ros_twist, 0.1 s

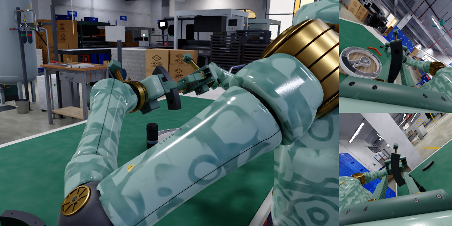R 450 -64 290, 0 100 0, 86 0 -50, 44. L 450 12 287, 0 -100 0, -87 0 50, 27. Base. Camera 33 648 417, 52 -82 -25, -84 -54 1

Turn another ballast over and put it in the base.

right_twist: {linear: {x: 0.000, y: 0.106, z: -0.012}, angular: {x: -0.05, y: 0.07, z: 0.01}}
right_gripper: {position: 0.041}
left_twist: {linear: {x: 0.000, y: 0.000, z: 0.000}, angular: {x: 0.00, y: 0.00, z: 0.00}}
left_gripper: {position: 0.000}
cmd_vel: {linear: {x: 0.000, y: 0.000}, angular: {z: 0.00}}
